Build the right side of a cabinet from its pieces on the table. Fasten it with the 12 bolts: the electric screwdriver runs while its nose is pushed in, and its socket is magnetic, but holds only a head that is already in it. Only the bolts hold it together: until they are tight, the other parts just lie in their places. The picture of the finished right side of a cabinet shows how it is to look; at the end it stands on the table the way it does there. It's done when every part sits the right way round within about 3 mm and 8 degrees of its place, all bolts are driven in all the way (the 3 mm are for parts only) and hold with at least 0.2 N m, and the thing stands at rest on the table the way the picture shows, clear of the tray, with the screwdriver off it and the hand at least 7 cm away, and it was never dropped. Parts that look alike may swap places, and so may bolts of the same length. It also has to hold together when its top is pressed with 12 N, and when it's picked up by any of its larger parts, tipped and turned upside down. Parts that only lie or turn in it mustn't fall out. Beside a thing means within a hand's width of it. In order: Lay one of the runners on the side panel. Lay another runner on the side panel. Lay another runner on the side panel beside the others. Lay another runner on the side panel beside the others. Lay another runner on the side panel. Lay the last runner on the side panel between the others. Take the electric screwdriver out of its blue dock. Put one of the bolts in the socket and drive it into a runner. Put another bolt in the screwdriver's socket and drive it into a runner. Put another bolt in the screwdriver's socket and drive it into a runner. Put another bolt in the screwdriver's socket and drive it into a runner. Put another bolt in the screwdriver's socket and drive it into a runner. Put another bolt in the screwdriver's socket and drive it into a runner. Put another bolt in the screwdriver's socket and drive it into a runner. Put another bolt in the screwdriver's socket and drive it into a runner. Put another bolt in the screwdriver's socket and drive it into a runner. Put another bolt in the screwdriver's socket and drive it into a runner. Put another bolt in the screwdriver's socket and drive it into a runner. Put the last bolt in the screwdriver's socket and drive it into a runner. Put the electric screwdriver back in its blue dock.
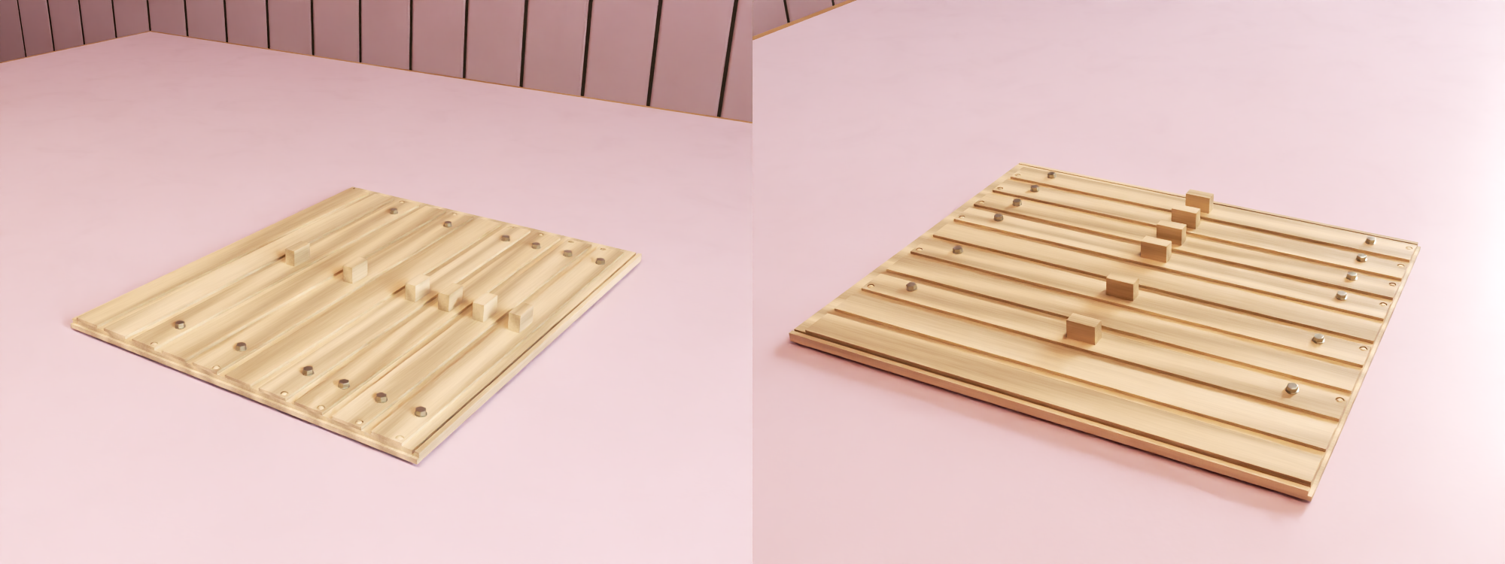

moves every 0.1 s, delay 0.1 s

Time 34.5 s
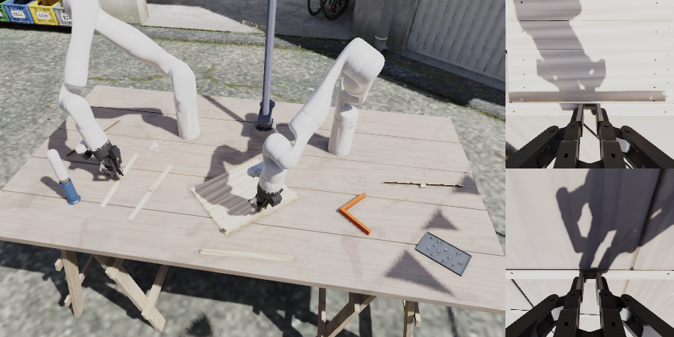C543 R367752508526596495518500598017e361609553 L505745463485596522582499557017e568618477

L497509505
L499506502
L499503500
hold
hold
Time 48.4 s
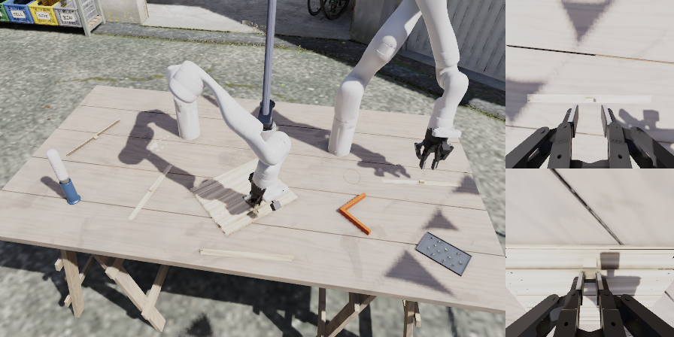C543 R501749469484596521418499442017e450640489 L661733505499597475400500505034e626588542

L500500500499500500500
hold
hold
hold
hold
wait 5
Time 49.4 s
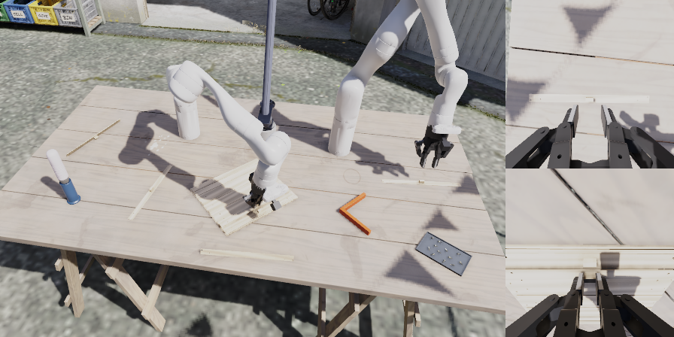C543 R501749469484596521419499442017e451640489 L661733505498596473400500505034e626588543

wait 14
L500501500
R500502500 L500503499
R500503500 L500508499
R500504500 L500514499
R500503500 L500521500
R500503500 L501527500500501500500
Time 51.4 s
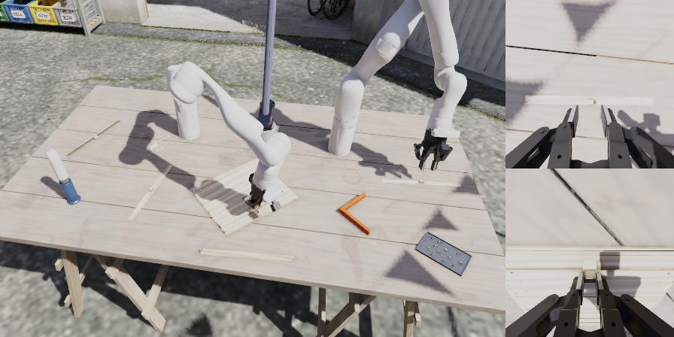C543 R501750469484596521418499442017e451641488 L661739504498596473400500505034e633591542

L501529500
L500525500
R500501500500500500514 L500519500
R500501500500500500510 L500513500
L500508499
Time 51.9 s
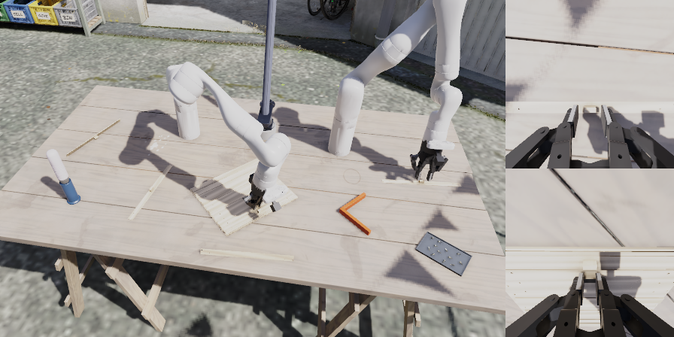C543 R501750469484596521418500442023e451641488 L661751504498596474400500506034e647598543

L501504500
L501502500
hold
hold
L500500500500500500466
